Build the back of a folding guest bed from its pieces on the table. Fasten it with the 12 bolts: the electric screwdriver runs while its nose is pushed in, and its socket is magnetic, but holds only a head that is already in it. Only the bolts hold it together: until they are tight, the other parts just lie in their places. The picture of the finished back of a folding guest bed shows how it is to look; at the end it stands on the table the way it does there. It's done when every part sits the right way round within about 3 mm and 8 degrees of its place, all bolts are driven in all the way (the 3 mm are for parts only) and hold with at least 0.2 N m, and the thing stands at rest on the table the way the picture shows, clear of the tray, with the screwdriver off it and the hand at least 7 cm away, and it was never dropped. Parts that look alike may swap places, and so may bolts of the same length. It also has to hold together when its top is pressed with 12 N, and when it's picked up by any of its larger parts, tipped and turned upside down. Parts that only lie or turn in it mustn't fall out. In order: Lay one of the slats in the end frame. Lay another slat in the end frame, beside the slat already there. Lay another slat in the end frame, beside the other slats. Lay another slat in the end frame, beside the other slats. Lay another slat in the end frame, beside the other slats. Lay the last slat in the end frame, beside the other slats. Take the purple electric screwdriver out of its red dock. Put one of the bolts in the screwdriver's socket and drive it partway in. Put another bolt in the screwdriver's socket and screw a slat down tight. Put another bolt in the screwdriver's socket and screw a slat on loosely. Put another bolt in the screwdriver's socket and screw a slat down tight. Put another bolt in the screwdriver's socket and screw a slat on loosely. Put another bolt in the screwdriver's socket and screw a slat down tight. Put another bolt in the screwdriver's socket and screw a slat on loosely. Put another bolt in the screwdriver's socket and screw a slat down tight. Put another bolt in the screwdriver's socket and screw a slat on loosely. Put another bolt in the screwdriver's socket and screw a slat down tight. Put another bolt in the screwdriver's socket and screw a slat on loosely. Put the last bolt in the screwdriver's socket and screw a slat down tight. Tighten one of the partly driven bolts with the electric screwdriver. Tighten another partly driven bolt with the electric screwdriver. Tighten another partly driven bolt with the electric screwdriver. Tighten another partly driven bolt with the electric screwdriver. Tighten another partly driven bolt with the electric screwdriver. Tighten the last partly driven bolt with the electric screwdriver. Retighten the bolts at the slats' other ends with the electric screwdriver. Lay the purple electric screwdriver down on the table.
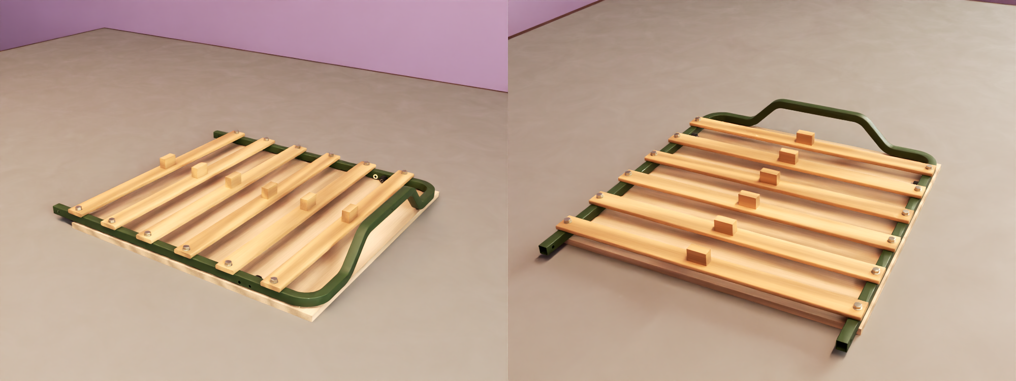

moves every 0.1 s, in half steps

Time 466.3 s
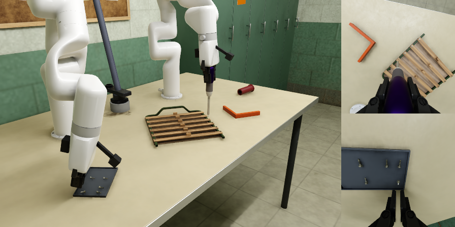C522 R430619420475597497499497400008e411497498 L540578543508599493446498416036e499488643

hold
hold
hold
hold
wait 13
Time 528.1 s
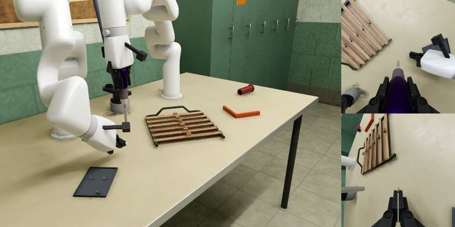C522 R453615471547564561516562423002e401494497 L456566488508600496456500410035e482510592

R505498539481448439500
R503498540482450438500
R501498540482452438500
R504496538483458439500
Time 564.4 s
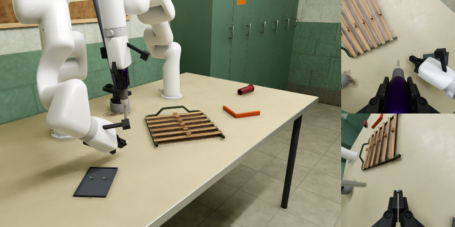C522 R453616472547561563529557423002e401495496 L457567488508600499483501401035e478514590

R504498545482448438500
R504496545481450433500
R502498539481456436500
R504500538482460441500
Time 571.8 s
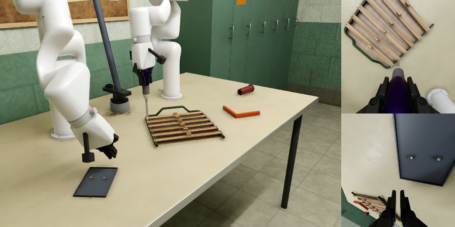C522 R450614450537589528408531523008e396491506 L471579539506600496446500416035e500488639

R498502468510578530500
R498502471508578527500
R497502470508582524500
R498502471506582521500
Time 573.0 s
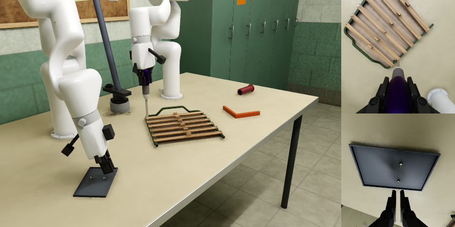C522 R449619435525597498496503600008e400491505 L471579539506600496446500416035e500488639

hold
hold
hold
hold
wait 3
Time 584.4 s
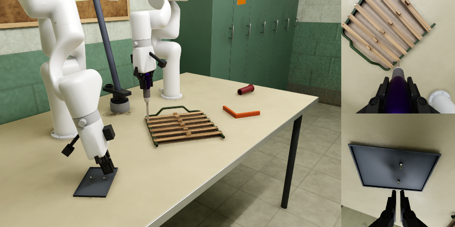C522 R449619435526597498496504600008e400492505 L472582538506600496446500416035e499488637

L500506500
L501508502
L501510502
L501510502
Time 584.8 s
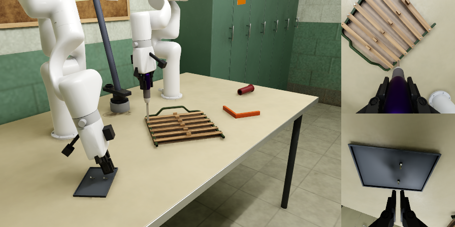C522 R449619435526597498496504600008e400492505 L472583538506600496446500416035e499488637

L498510501
hold
L499508498
hold
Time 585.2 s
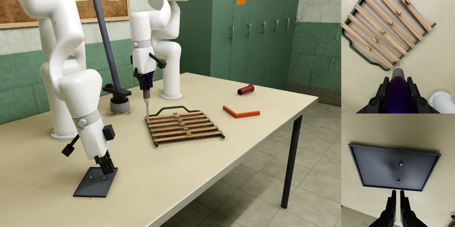C522 R449619435526597498496504600008e400492505 L472583538507600496446500416035e499489637

L502508499
hold
L503508500
L501508502
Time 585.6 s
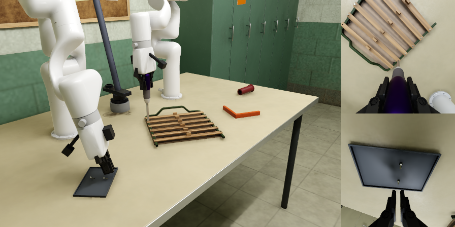C522 R449619435526597498496504600008e400492505 L472583538506600496446500416035e499489637

L500508503
hold
L498508501
hold
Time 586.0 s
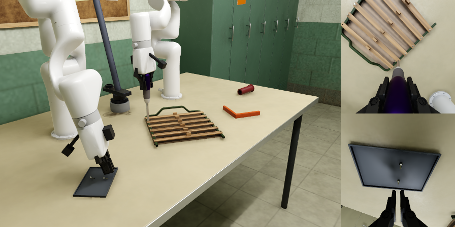C522 R449619435526597498496504600008e400492505 L472583538507600496446500416035e499489637

L500508500
hold
hold
hold
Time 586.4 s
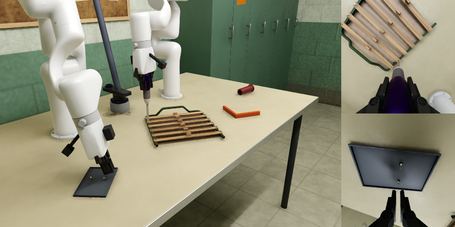C522 R449619435526597498496504600008e400492505 L472584538507600496446500416035e499489637

L500508500
hold
hold
hold
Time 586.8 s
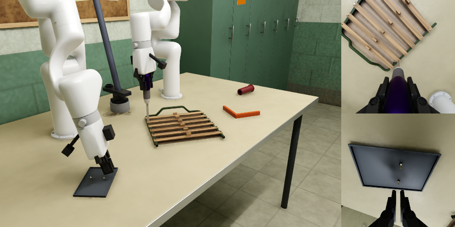C522 R449619435526597498496504600008e400492505 L472584538506600496446500416035e499489637

hold
hold
L500508503
hold
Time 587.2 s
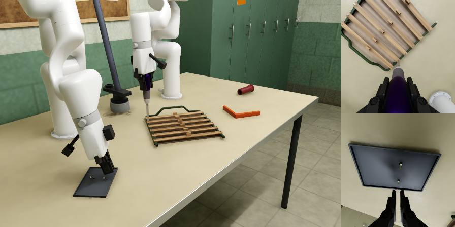C522 R449619435526597498496504600008e400492505 L472584538507600496446500416035e499489637

hold
L500508500
hold
L500508500
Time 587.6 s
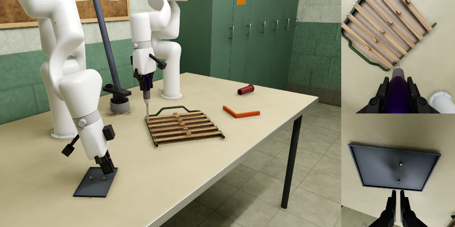C522 R449619435526597498496504600008e400492505 L472584538507600496446500416035e499489637

hold
hold
L500508500
hold
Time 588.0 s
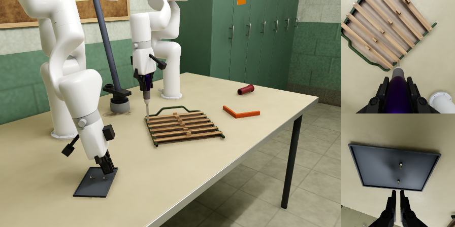C522 R449619435526597498496504600008e400492505 L472584538507600496446500416035e499489637

hold
hold
hold
hold
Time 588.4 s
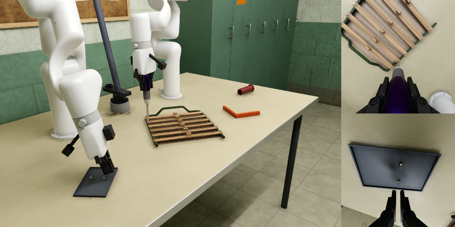C522 R449619435526597498496504600008e400492505 L472584538507600496446500416035e499489637

hold
hold
hold
hold
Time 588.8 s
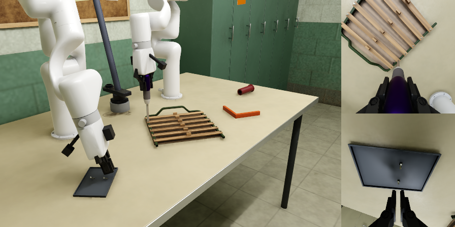C522 R449619435526597498496504600008e400492505 L472584538507600496446500416035e499489637

hold
hold
hold
hold
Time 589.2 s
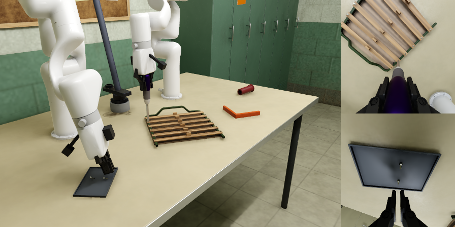C522 R449619435526597498496504600008e400492505 L472584538507600496446500416035e499489637

hold
hold
hold
hold
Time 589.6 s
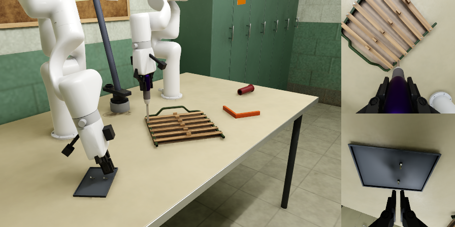C522 R449619435526597498496504600008e400492505 L472584538507600496446500416035e499489637

hold
hold
hold
hold
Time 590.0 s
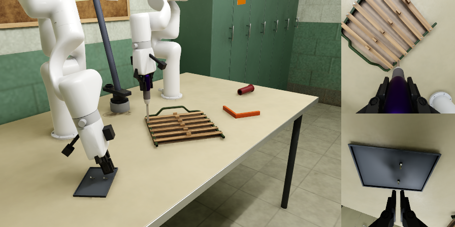C522 R449619435526597498496504600008e400492505 L472584538507600496446500416035e499489637

hold
hold
R500504500
R500508500 L500504500
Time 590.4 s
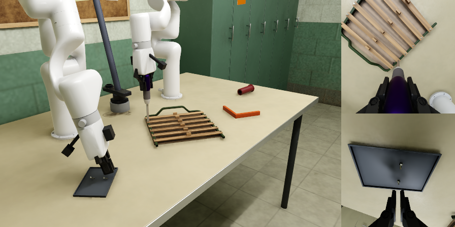C522 R449620435526597498496503600008e400492505 L472584538507600496446500416035e499489637

R500512500 L502500493503500500500
R499514498 L503498485510500503500
R498518501 L508500471519500505500
R500518500 L511502459526500505500
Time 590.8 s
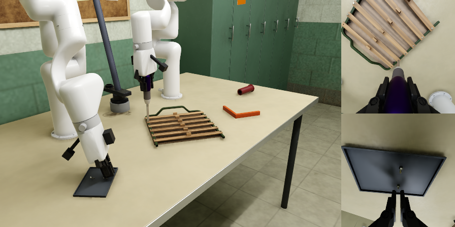C522 R449623435526597498496504600008e402493503 L473584534504600507445508417035e496489631

R500514500 L512506447533500507500
R500512500 L513512442536500507500e451546381
R500508500 L513514445533500507500
R501504502500502500492 L513514452529500505500
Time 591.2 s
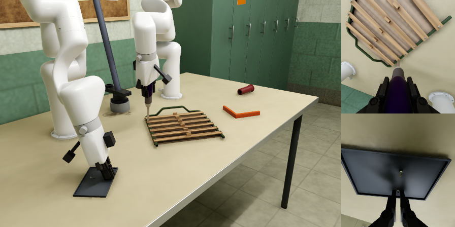C522 R449625435526597498496504600008e404493502 L475586523498594534445527421035e486498607

L512508463521500504500
R501504502500500500500 L508498474512500503500
L501488484504500499500
L494482492
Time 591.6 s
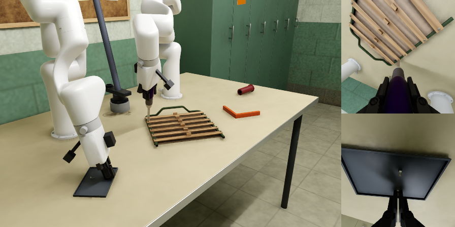C522 R449625435526597497497504600002e404493502 L476586519496591542444533424035e485507595

L492482496
L496484498
L496492501501500502500
hold
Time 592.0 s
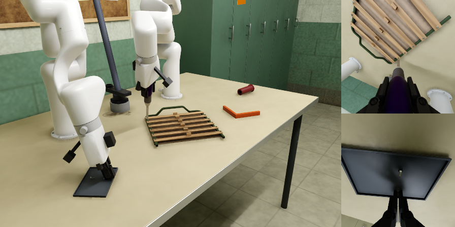C522 R449625435526597497497504600002e404493501 L475584519496591542444533424035e485507595

hold
hold
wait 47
R498502501 L500496500
R498496501 L498490497499500498500
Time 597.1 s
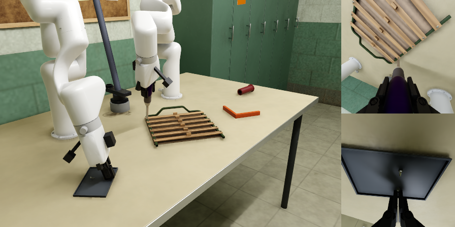C522 R449625435526597497497504600002e404493501 L475584519496591542444533424035e485507595

R498488501 L494482489496498498500
R500476500500494500500 L483470475489496496500
R502470503500486500500 L474458460484494492500
R503472510499472498500 L461448439475490491500
